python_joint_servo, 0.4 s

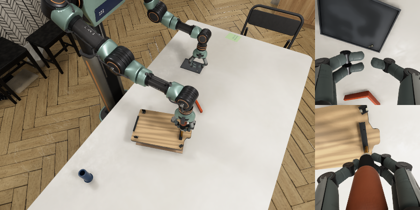R joints 51 0 36 -1 -87 -14, 655 -243 200, -1 -2 -100, 97 24 -1, 18, tips 0 -22 145, 12 15 146, -12 12 146. L joints 18 8 62 17 -83 -167, 498 277 51, -3 -14 -99, 95 31 -7, 11, tips 0 15 129, 12 -14 131, -12 -13 131. Torso joints 869. Base. Camera 829 -682 1088, -32 45 -83, 85 52 -5
right.servo_j([0.898, 0.003, 0.622, -0.012, -1.521, -0.241])
right.gripper.move(0.018)
right.move_thumb(0.000, -0.022, 0.145)
right.move_index(0.012, 0.015, 0.146)
right.move_middle(-0.012, 0.012, 0.146)
left.servo_j([0.315, 0.147, 1.082, 0.288, -1.440, -2.912])
left.gripper.move(0.011)
left.move_thumb(0.000, 0.015, 0.129)
left.move_index(0.012, -0.014, 0.131)
left.move_middle(-0.012, -0.013, 0.131)
torso.move(0.869)
base.move(0.000, 0.000, 0.000)

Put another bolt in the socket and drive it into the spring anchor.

right.servo_j([0.904, 0.004, 0.596, -0.012, -1.500, -0.242])
right.gripper.move(0.003)
right.move_thumb(0.000, 0.009, 0.130)
right.move_index(0.012, -0.010, 0.133)
right.move_middle(-0.012, -0.012, 0.134)
left.servo_j([0.316, 0.147, 1.079, 0.288, -1.439, -2.912])
left.move_thumb(0.000, 0.015, 0.130)
